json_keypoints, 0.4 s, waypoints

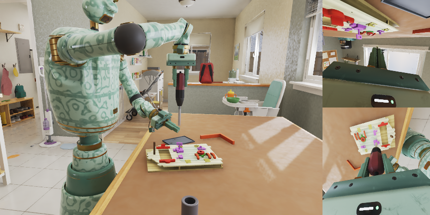R 483 -119 330, 0 0 -100, -96 -26 0, 34. L 464 -19 102, 84 -43 -34, 51 84 20, 2. Base. Camera 536 -992 410, -15 97 -20, 99 15 0
{"right": {"points": [483.2, -119.2, 449.6, 508.9, -111.8, 329.5, 456.6, -126.1, 329.7]}, "left": {"points": [364.1, 32.4, 143.3, 469.9, -9.8, 104.1, 458.8, -28.0, 99.7]}, "base": [0.0, 0.0, 0.000]}

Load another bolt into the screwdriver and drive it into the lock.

{"right": {"points": [483.5, -114.8, 449.2, 504.5, -108.5, 329.2, 461.7, -120.3, 329.3]}, "left": {"points": [349.1, 19.1, 137.9, 460.0, -20.6, 113.0, 451.6, -28.4, 96.2]}}
